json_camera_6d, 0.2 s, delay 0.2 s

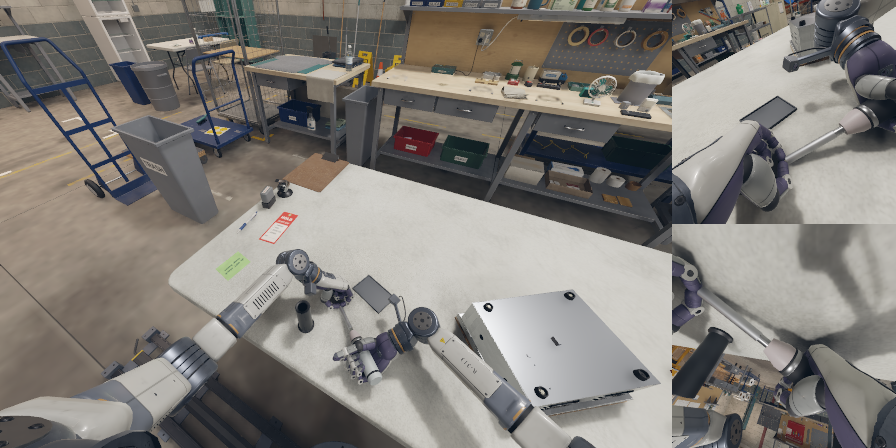R 6 323 594, -95 -1 -31, -17 85 50, 0, tips 16 41 123, 17 49 125, 6 41 75, -10 40 73, -22 38 71. L 12 259 756, 14 91 40, -93 26 -26, 0, tips 17 -40 104, 19 -55 106, 7 -45 64, -10 -42 57, -22 -41 52. Base. Camera 1466, 0 -72 -69
{"right": {"position": [0.006, 0.323, 0.594], "rotation": [-0.258, -0.529, 0.808, -0.172, 0.848, 0.501], "gripper": 0.000, "thumb": [0.016, 0.041, 0.123], "index": [0.017, 0.049, 0.125], "middle": [0.006, 0.041, 0.075], "ring": [-0.010, 0.040, 0.073], "little": [-0.022, 0.038, 0.071]}, "left": {"position": [0.012, 0.259, 0.756], "rotation": [0.342, 0.337, -0.877, -0.930, 0.257, -0.263], "gripper": 0.000, "thumb": [0.017, -0.040, 0.104], "index": [0.019, -0.055, 0.106], "middle": [0.007, -0.045, 0.064], "ring": [-0.010, -0.042, 0.057], "little": [-0.022, -0.041, 0.052]}, "base": [0.000, 0.000, 0.000]}

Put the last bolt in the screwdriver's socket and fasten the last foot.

{"right": {"position": [0.014, 0.320, 0.569], "rotation": [-0.250, -0.530, 0.811, -0.185, 0.848, 0.497], "gripper": 0.000, "thumb": [0.024, 0.073, 0.106], "index": [0.024, 0.017, 0.106], "middle": [0.007, 0.041, 0.071], "ring": [-0.010, 0.040, 0.066], "little": [-0.021, 0.039, 0.060]}, "left": {"position": [0.010, 0.240, 0.740], "rotation": [0.339, 0.335, -0.879, -0.931, 0.253, -0.263], "gripper": 0.014, "thumb": [0.017, -0.027, 0.107], "index": [0.017, -0.068, 0.108], "middle": [0.007, -0.044, 0.070], "ring": [-0.010, -0.042, 0.061], "little": [-0.022, -0.041, 0.055]}, "base": [0.000, 0.000, 0.000]}
